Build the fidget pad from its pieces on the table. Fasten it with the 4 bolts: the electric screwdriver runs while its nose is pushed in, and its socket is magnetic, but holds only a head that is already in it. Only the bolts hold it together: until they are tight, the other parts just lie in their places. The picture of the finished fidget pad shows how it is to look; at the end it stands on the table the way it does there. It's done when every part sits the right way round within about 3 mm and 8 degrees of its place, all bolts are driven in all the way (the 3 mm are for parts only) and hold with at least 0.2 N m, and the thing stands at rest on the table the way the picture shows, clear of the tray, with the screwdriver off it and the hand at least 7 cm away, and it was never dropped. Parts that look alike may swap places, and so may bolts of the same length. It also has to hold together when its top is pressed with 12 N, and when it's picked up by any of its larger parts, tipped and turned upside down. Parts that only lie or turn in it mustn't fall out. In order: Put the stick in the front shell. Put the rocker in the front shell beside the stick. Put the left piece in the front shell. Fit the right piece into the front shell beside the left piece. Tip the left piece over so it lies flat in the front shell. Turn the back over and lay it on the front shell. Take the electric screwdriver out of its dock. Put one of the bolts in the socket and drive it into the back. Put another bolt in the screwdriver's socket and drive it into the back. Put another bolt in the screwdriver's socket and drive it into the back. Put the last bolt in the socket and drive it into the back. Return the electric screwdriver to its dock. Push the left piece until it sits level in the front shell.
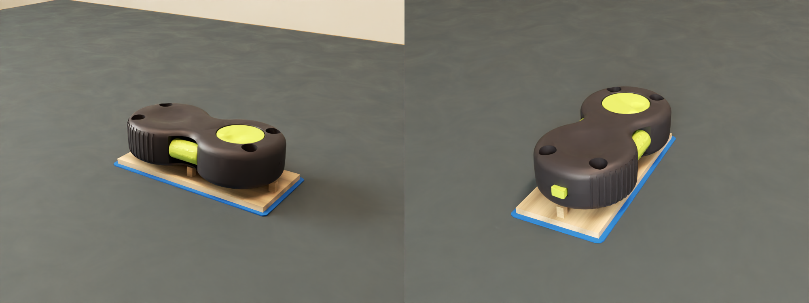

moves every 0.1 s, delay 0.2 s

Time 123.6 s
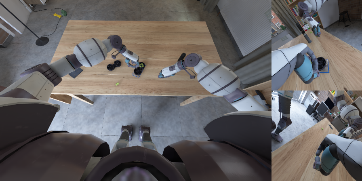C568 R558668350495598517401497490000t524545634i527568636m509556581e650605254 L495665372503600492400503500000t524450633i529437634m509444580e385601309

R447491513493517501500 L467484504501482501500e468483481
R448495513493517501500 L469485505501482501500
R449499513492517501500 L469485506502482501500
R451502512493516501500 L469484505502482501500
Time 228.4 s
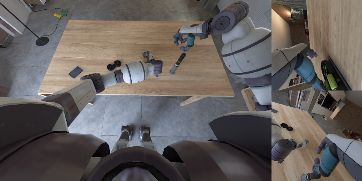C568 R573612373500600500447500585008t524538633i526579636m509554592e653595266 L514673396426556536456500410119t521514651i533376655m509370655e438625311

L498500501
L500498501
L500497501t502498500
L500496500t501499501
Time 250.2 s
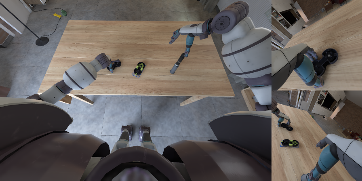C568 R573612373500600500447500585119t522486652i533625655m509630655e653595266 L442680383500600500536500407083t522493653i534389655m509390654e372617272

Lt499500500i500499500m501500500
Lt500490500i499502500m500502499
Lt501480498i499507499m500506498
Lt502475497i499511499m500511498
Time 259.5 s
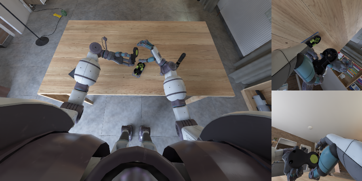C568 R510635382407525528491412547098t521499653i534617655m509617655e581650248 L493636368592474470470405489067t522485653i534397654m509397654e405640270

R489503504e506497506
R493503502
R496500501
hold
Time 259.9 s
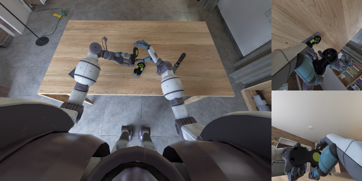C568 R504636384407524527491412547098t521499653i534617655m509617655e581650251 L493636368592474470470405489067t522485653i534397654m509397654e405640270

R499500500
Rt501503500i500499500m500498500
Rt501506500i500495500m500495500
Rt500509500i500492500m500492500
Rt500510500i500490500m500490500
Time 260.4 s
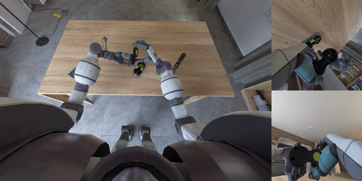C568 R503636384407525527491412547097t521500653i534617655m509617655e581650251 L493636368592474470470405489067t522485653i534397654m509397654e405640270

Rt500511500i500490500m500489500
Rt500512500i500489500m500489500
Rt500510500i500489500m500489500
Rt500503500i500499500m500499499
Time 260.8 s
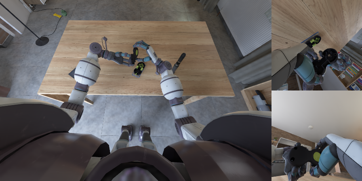C568 R503636384407525527491412547074t521511653i534606655m509606655e581650251 L493636368592474470470405489067t522485653i534397654m509397654e405640270

Rt501513500i499496500m500496499
Rt501523498i499492499m500492498
Rt501524497i499490499m500489498
Rt501524497i499487499m500487498
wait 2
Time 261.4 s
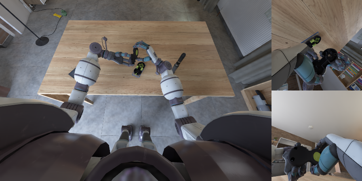C568 R503636384407525527490412547067t522515653i534603655m509602655e581650251 L493636368592474470470405489069t522486653i534396655m509397654e405640270

hold
Rt502524497
Lt501484498i499508500m500508499
Lt500496500i500502500m500502500
Lt500501500i500499500m500499500
hold
Li500499500m500499500
Lt500501500i500499500m500499500
Lt500503500i500496500m500496500
Lt500509500i500492500m500492500
Lt500509500m500492500
Li500497500m500496500
Lt499502500
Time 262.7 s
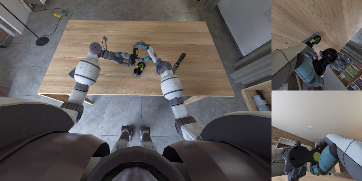C568 R503636384407525527491412547067t522515653i534603655m509602655e581650251 L493636368592474470470405489083t522493653i534389655m509390654e405640270

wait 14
L499500501
L497501501
L492502502
L484505504
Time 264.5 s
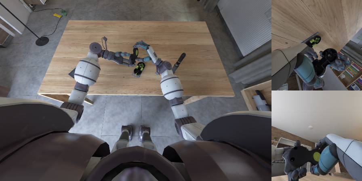C568 R503636384407525527491412547067t522515653i534603655m509602655e581650251 L493636368592474470470405489089t521497653i534387655m509387654e405640270

L479507505
R500501500499500498500 L479509505
R501503500498501495500 L486511499
R503504500497501491500 L499514490
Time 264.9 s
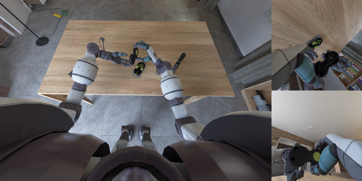C568 R503636384407525527490412547067t522515653i534603655m509602655e581650251 L486638369592474470470405489089t521497653i534387655m509387654e403639270

R505506500495501488500 L512517480
R505506500494501485500 L523517472
R505508500494501483500e553478513 L530517467
R505509500494501482500 L534517464
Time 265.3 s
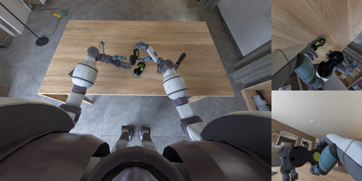C568 R505640385413542527477418553067t522515653i534603655m509602655e594646253 L488645363592474470470405489089t521497653i534387655m509387654e403641264

R506510501493501482500 L534516466
R505509501493501482500i498487499 L530515470
R505509501493502482500 L522512476
R505509501494502482500 L514509484
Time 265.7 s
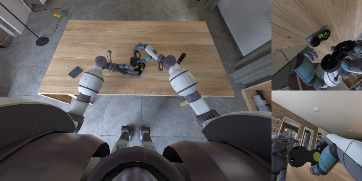C568 R507644385425562523461430559067t522515653i534603655m509602655e611637259 L501651351592474470470405489089t521497653i534388655m509387654e406644255

R506510501494501482500 L508504491
R505509501493501482500
R505510502493501482500e503488518
R504509503493502482500
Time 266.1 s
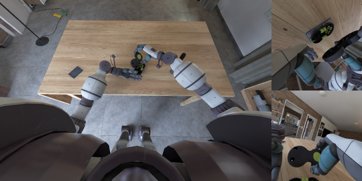C568 R510649385444580519446447565067t522515653i534603655m509602655e626623270 L506654344592474470470405489089t521497653i534388655m509387654e409646249

R504511503493502482500
R503511502493501482500
R503511502493501481500
R503511502493501481500 L500499500
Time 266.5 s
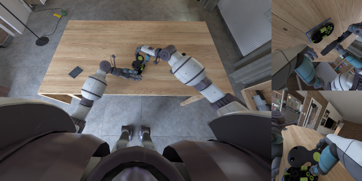C568 R512655385466593511437468571067t522515653i534603655m509602655e625620277 L506654345592474470470405489089t521497653i534388655m509387654e409646249

R503512502494501483500
R503514502495501485500
R502517501496501488500
R500519501497501492500
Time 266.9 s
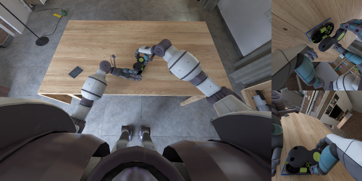C568 R515661386492600502433493574067t522515653i534603655m509602655e619618287 L506654345592474470470405489089t521497653i534388655m509387654e409646249

R501519501
R500517500t501524496
R500512499
R499508499
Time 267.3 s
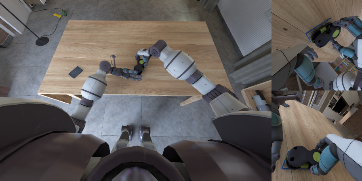C568 R516668386500600499433500575067t522515653i534603655m509602655e616619289 L506654345592474470470405489089t521497653i534388655m509387654e409646248

R499504500
hold
hold
hold
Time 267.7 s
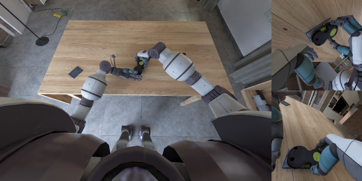C568 R515671386499600500433500575067t522515653i534603655m509602655e615620288 L506654345592474470470405489089t521497653i534388655m509387654e409646249

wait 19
Rt500524497
hold
hold
Rt501524497
hold
hold
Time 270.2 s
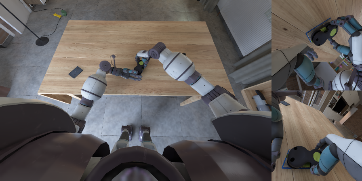C568 R515671386499600500433500575067t521515653i534603655m509602655e615620288 L506654345592474470470405489089t521497653i534388655m509387654e409646249

hold
Rt502524497
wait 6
R501501500499499500500
R501503501498499501500
R501504501498499502500
R500505500
R500505500
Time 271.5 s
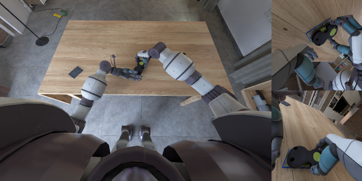C568 R515672386499600498433500574067t521515653i534603655m509602655e615619289 L506654345592474470470405489089t521497653i534388655m509387654e409646249

R500504500
R500503500
hold
hold
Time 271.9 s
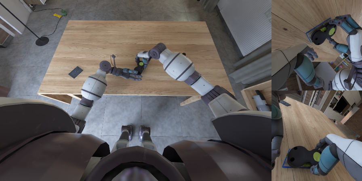C568 R515673386498600497432500574067t521515653i534603655m509602655e615620289 L506654345592474470470405489089t521497653i534388655m509387654e409646249

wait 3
R500500500
R500501500
R500502500
R500502500
R499502500
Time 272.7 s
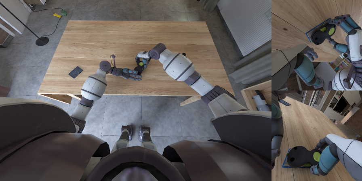C568 R515674386498600498432500574067t521515653i534603655m509602655e615620288 L506654345592474470470405489089t521497653i534388655m509387654e409646249

R499502500
R500502500m500488498
R500502499
hold
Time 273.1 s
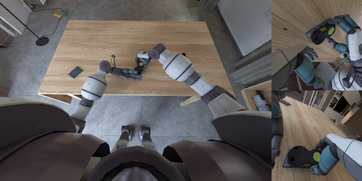C568 R515675386498600498432500574067t521514653i534602655m509602655e615620288 L506654345592474470470405489089t521497653i534388655m509387654e409646249

R501502499
R501502500
L500500500
hold
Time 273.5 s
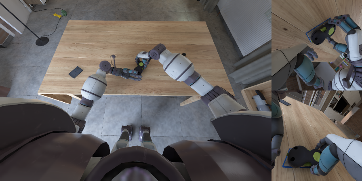C568 R515675386498600498432500574067t521515653i534603655m509602655e615620288 L506654345592474470470405489089t521497653i534388655m509387654e409646249

hold
R500502500
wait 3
Re492510494
hold
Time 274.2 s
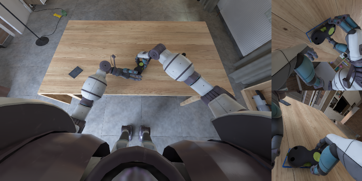C568 R515675386498600498432500574067t521515653i534602655m509602655e615620288 L506654345592474470470405489089t521497653i534388655m509387654e409646249

hold
hold
hold
hold
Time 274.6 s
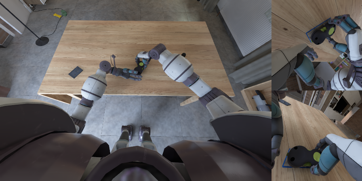C568 R515674386498600498432500574067t521515653i534603655m509602655e613623287 L506654345592474470470405489089t521497653i534388655m509387654e409646249

hold
hold
hold
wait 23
R499502500501500499500
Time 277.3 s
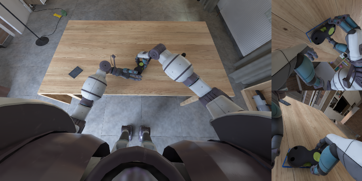C568 R515674386498600498432500574067t521515653i534603655m509602655e613623287 L506654345592474470470405489089t521497653i534388655m509387654e409646249

hold
R499502500501501499500
Rt502524497i499488499m500488498
hold
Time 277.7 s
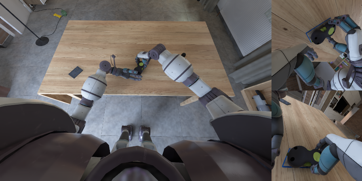C568 R515675386499600499432500574062t521517653i533600655m509599654e613623287 L506654345592474470470405489089t521497653i534388655m509387654e409646249

R499502501
Rt502525496i499487498m500488497
R499504500
R499501500i499488499m500489498
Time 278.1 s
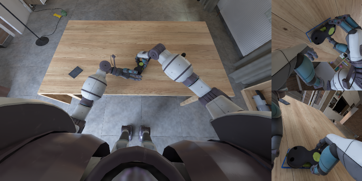C568 R515674387499600499433500574061t521517653i534599655m509598654e613623287 L506654345592474470470405489089t521497653i534388655m509387654e409646249

R500501499
hold
R500501499500499500500
hold
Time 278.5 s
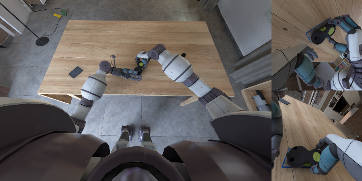C568 R515674386499600499433500574061t521517653i534599655m509598654e613623286 L506654344592474470470405489089t521497653i534388655m509387654e409646248

hold
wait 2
Re492508496
hold
hold
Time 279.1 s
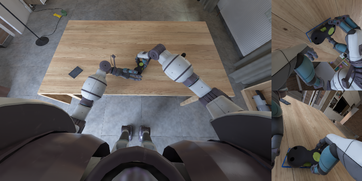C568 R515674386499600499433500574061t521517653i534599655m509598654e613623286 L506654345592474470470405489089t521497653i534388655m509387654e409646249

hold
hold
hold
hold
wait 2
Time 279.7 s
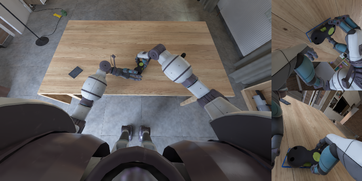C568 R515674386499600499433500574062t521517653i534600655m508598654e611625285 L506654344592474470470405489089t521497653i534388655m509387654e409646248

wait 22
Rt502523497i499488499m500489498
Rt501510499i499495499m500495499
Rt500499500i500501500m500500501
Rm500501500
Ri500501500
Rt501500500m500501499
Rt500499500i500502500m500501500
Rt500494500i500505500m500505500
Rt500490500i500509500m501510500
Rt501490500i500510500m501511500
Ri500506500
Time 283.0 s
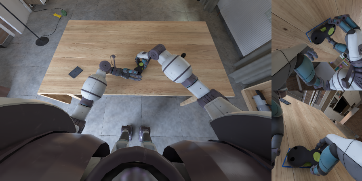C568 R515675386499600499432500574069t521513653i534603655m508602654e611625285 L506654344592474470470405489089t521497653i534388655m509387654e409646248

Rm500503500
hold
R500498500
R500494500
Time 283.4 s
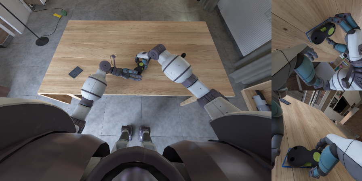C568 R515674386499600499432500574088t522504653i534612655m509613654e611625285 L506654344592474470470405489089t521497653i534388655m509387654e409646248

R500491500
R500492500
R500495500
hold
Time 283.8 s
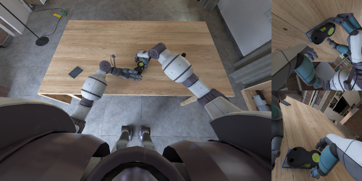C568 R515672386499600499432500574089t522503653i534612655m509613654e612624285 L506654344592474470470405489089t521497653i534388655m509387654e409646248

hold
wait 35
R500496500 L497500501501500501500
R500490500 L493501502503501501500
R503480500499500501500 L486501505506503502500
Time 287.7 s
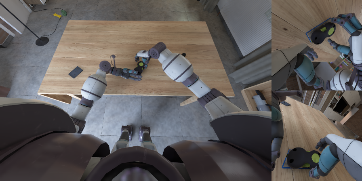C568 R515671386499600499432500574089t522503653i534612655m509613654e612624286 L506654344592474470470405489089t521497653i534388655m509387654e408646248

R508472499497501503500 L479502509509506503500
R518464499495501507500 L471501512511507505500
R525460499493502510500 L466502513513509506500
R531460498491502513500 L463502513515510507500
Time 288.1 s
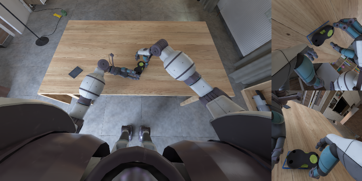C568 R517664386497600497433500574089t522503653i534612655m509613654e614622287 L501654346591479464472406483089t521497653i534388655m509387654e405645251

R533461498489502515500 L463503513516510506500
R535464498489502516500 L464503512515509506500
R537466499489502516500 L464503512515509506500
R536470498488502516500 L464502512515510507500
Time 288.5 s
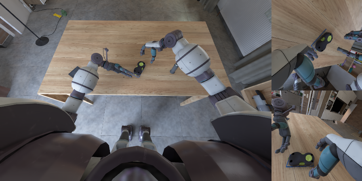C568 R527647385481597487435498576089t522503653i534612655m509613654e624616285 L486656351587496450477408467089t521497653i534388655m509387654e396639259

R535473498488502516500 L463502511515510507500
R535475498488502516500 L463502512515510506500
R537476498489502515500 L463502512515510506500
R537477498489503515500 L463501513516510506500
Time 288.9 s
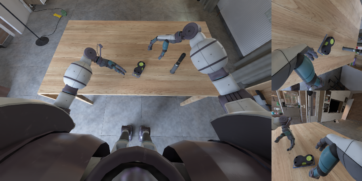C568 R542633383457586472438495578089t522503653i534612655m509613654e632611280 L469658355577518439480416449089t521497653i534388655m509387654e386631265

R537479497489503516500 L462501512516509507500
R535483496488502516500 L463501512515509507500
R535486497488502516500 L465501513515509507500
R534488497488502516500 L466502513515510506500
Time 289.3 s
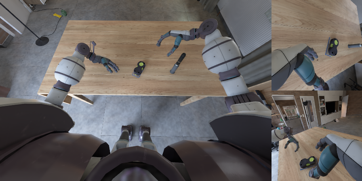C568 R555624382441572463442494581089t522503653i534612655m509613654e636610276 L455660360568536436479426436089t521497653i534388655m509387654e381626267

R534491496489502515500 L466503511515510506500
R534490496489502515500 L466503511515510506500
R535490496489502515500 L465504511515509507500
R535492496489501516500 L465505511515509507500
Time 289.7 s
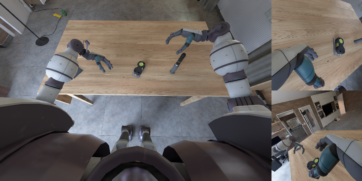C568 R568617380426551455446495584089t522503653i534612655m509613654e637611273 L440661364555555437476439425089t521497653i534388655m509387654e374621268

R534496496489501516500 L466503511515509506500
R534500496489502516500 L466502510515510506500
R534505496489502515500 L465502509516510506500
R531507496490501514500 L465503509516509507500
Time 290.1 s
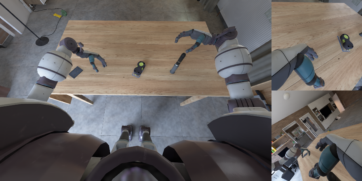C568 R582613379417526452449496586089t522503653i534612655m509613654e637612271 L425664369541572444470453417089t521497653i534388655m509387654e369616267

R527507497491501513500e498502500 L466504509515509507500
R519504498493501510500 L466504510515510506500
R512503499495501507500 L464504509515510506500
R505501500497500504500 L463505508515509506500
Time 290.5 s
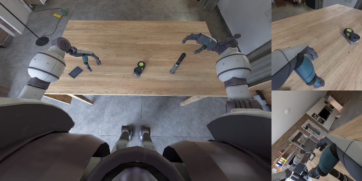C568 R596614377412500453453499588089t522503653i534612655m509613654e636614270 L408665374525588459461471413089t521497653i534388655m509387654e363611263

R502501500 L462505508515509507500
L462505508516509507500
L464506508516510506500
L466505507514509506500
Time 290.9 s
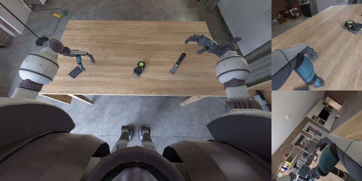C568 R599614377412494453453500588089t522503653i534612655m509613654e635614270 L394667378513596474452484414089t521497653i534388655m509387654e360609259

L470504507512508505500
L477502506510506504500
L485502504507504503500
L491500503504502502500
